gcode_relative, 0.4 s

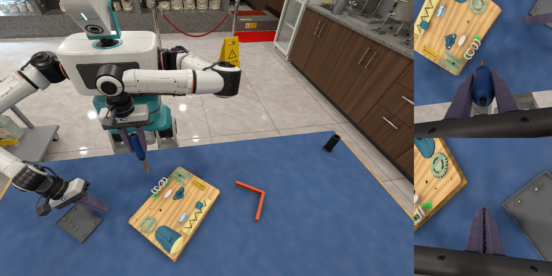R 462 -95 49, 6 50 -87, 8 -87 -49, 2. L 359 73 265, 0 1 -100, 2 -100 -1, 32. Base. Camera 801 238 768, -67 12 -73, 15 99 2

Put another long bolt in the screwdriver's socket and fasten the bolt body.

T1 G91 G1 X-17.6 Y26.1 Z5.6 A7.7 B-9.4 C10.6 S0.0
T2 G91 G1 X-4.7 Y-11.3 Z-1.8 A0.0 B0.0 C0.0 S22.6
